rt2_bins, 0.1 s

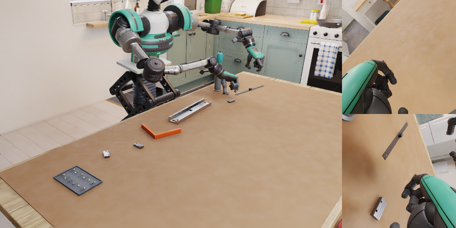R 501 151 47, 48 -9 -87, 20 98 0, 29, tips 16 16 107, 16 78 108, 6 43 73, -10 41 63, -21 39 58. L 518 333 142, 0 0 -100, -97 25 0, 29, tips 16 -17 107, 16 -77 108, 7 -44 74, -10 -40 66, -21 -39 60. Base. Camera 1334 -1307 658, -60 69 -41, 75 66 1

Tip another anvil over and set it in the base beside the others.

0 128 128 126 131 142 128 175 128 128 128 128 128 128 128 128 128 128 128 128 128 128 128 128 128 128 128 128 128 179 128 128 128 128 128 128 128 128 128 128 128 128 128 128 128 128 128 128
